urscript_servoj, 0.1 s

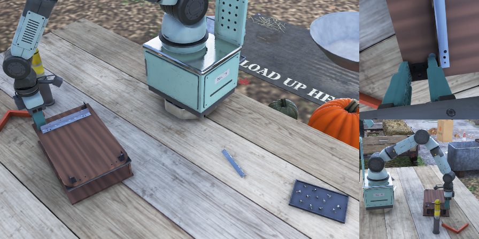R joints 13 53 -12 97 18 32 -22, 468 -222 87, -1 0 -100, 25 97 0, 27. Camera 835 708 871, -56 -51 -66, -67 75 -1
servoj([0.2335, 0.9331, -0.2168, 1.6966, 0.3227, 0.5557, -0.3870])
rq_move(183)

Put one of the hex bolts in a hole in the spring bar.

servoj([0.2308, 0.9230, -0.2189, 1.7027, 0.3211, 0.5597, -0.3852])
